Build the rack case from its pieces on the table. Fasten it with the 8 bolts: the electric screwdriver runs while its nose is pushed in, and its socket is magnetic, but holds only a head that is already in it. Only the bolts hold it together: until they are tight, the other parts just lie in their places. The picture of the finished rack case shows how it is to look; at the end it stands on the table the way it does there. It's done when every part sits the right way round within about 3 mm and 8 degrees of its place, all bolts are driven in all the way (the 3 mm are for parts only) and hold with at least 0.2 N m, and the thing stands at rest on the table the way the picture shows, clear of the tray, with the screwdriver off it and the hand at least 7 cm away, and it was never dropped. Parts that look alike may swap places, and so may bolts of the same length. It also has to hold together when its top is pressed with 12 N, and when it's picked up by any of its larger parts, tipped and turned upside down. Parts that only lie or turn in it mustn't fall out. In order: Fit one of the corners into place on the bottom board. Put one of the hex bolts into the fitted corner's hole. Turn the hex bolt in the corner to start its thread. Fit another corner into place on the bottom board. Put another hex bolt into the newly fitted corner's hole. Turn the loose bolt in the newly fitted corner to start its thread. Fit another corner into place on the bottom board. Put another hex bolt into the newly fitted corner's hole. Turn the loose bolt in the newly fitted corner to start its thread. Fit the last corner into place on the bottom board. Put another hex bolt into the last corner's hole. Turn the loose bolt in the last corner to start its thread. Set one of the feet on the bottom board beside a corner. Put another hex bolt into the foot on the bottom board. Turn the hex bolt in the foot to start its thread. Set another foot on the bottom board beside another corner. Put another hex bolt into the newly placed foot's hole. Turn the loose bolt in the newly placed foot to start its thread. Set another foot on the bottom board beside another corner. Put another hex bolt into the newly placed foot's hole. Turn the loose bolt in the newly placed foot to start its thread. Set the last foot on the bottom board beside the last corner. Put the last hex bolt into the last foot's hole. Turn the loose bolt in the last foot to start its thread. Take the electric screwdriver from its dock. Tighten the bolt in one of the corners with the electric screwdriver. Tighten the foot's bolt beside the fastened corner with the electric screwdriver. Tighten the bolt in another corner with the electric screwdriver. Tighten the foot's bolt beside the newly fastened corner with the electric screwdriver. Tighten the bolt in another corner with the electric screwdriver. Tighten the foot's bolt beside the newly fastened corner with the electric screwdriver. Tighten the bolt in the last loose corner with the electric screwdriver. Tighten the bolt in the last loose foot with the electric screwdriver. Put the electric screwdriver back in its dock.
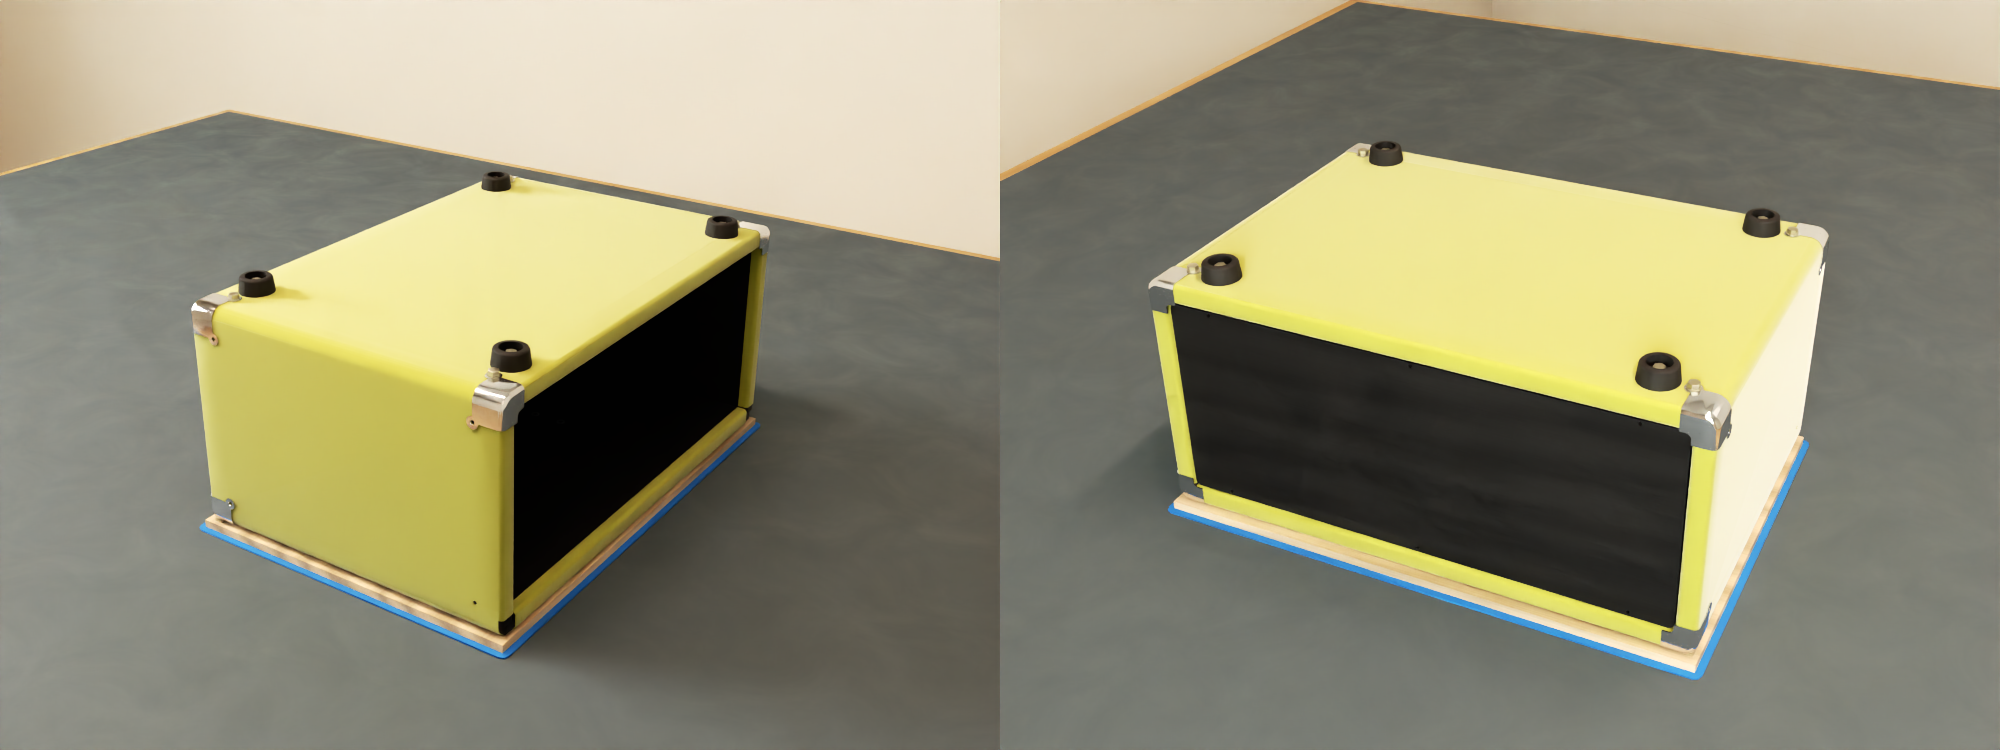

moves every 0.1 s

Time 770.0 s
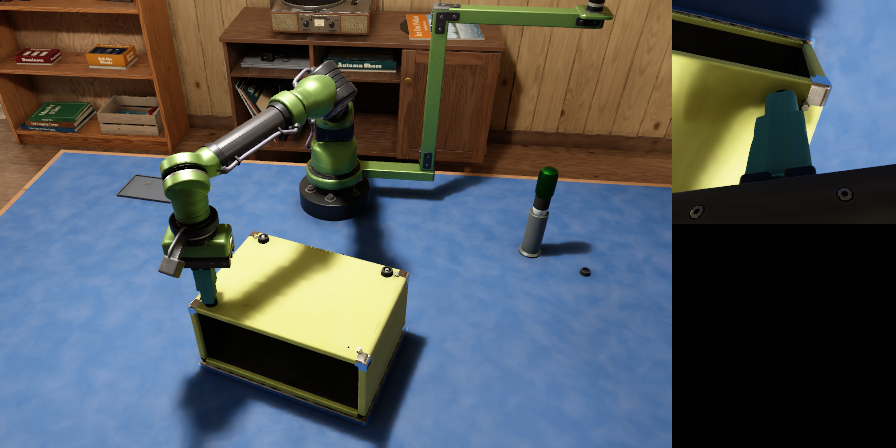C538 R448667415500600500400500509000e497607475

R501503500500551500500
R501503500501536500500
R501503500501516500500
R500503499500504500500
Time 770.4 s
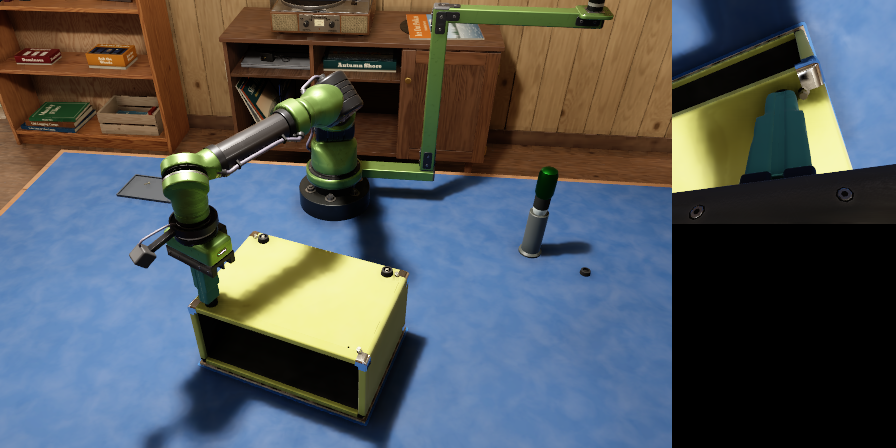C538 R448667415499600500418499557000e499609473

hold
hold
R501503500
hold
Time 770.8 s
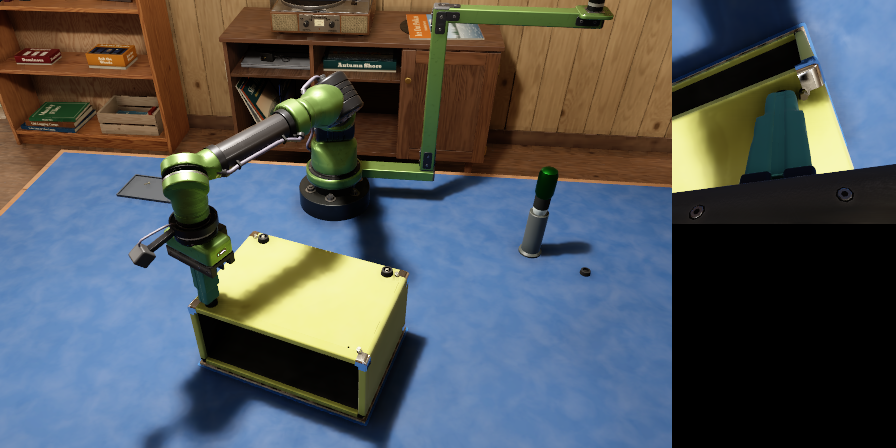C538 R448667415499600500418500557000e499609473

R501503500500492500500
R501503501500473500500
R501503501500456500500
R501503501501449500500
